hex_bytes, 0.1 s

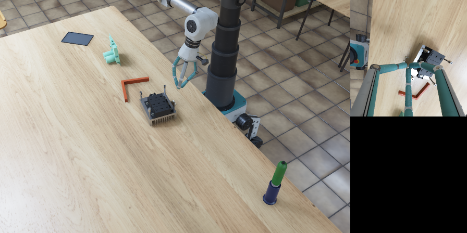R 31 1025 1172, -21 97 -7, -93 -23 -30, 6, tips 0 -11 199, 7 4 198, -7 4 198. Base. Camera 1141, 1 72 69, 100 -1 0

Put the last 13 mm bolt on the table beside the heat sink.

8207D088F7FA7FB7E1FFF800800800800800800800800800800800800
